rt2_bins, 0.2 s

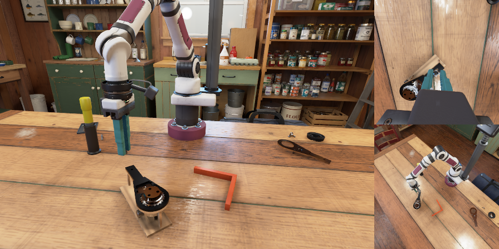R 404 -116 131, 0 -1 -100, -99 11 0, 15. Camera 861 99 395, -92 -10 -38, -12 99 1

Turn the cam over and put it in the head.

0 143 145 130 128 128 181 218
